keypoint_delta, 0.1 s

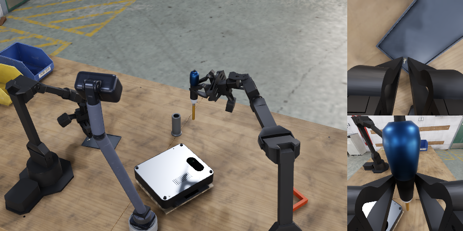R 59 936 1320, -88 33 32, 34 0 94, 29. L -387 1253 1419, 0 100 0, 45 0 -89, 8. Camera 1282, -1 63 78, 100 2 0

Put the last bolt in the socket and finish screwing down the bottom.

R500500500502500505498500495 L500500500501500497497500505
